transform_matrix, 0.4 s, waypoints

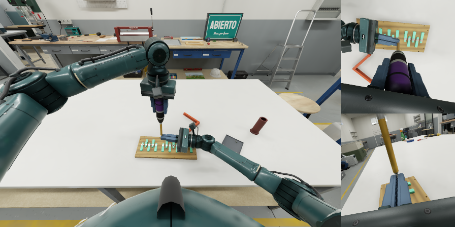R 463 36 93, 17 99 -2, 99 -17 0, 2. L 464 42 267, 2 2 -100, 18 98 2, 32. Base. Head 0 42. Camera 113 0 563, 74 0 -67, 0 -100 0
right matrix: 0.002 0.985 0.170 0.463 0.024 -0.170 0.985 0.036 1.000 0.002 -0.024 0.093; gripper: 0.002
left matrix: -0.984 0.176 0.021 0.464 0.176 0.984 0.015 0.042 -0.018 0.019 -1.000 0.267; gripper: 0.032
base: 0.000 0.000 0.000
head: 0.003 0.733

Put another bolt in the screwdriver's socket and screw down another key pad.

right matrix: 0.022 0.985 0.170 0.463 0.143 -0.171 0.975 0.032 0.989 0.003 -0.145 0.095; gripper: 0.000
left matrix: -0.955 0.295 0.024 0.464 0.295 0.955 -0.004 0.040 -0.024 0.003 -1.000 0.267; gripper: 0.000
